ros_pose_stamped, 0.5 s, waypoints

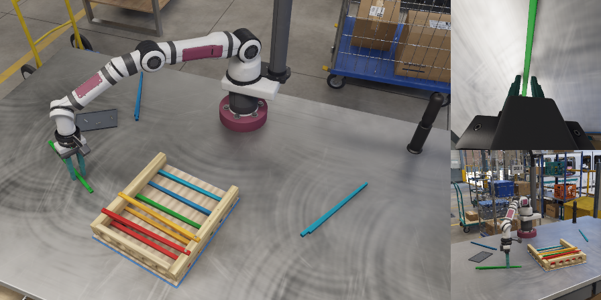R 445 -388 775, 11 -5 -99, -89 44 -12, 21. Camera 1027 354 1741, -63 -26 -73, -36 93 -2
pose: {position: {x: 0.4446, y: -0.3882, z: 0.7752}, orientation: {x: -0.525, y: 0.849, z: -0.050, w: 0.032}}
gripper: {position: 0.0211}

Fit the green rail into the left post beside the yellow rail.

pose: {position: {x: 0.4447, y: -0.3882, z: 0.7746}, orientation: {x: -0.525, y: 0.849, z: -0.051, w: 0.032}}
gripper: {position: 0.0012}
